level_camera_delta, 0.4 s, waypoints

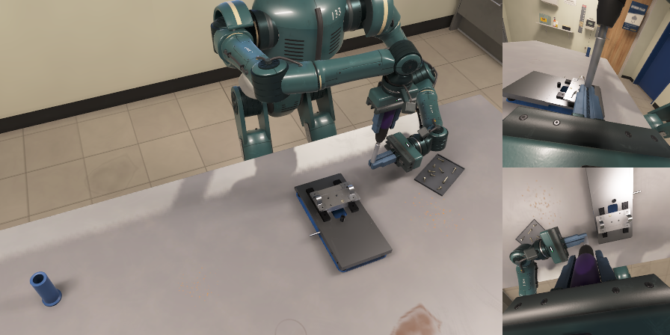R 338 809 858, -1 100 0, -93 -1 -36, 35. L 344 959 861, -92 9 -39, -39 0 92, 2. Base. Camera 1091, 0 75 66, 100 0 0

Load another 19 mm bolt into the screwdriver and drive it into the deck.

R500500500500500500465 L500500500500500500511 B500500500
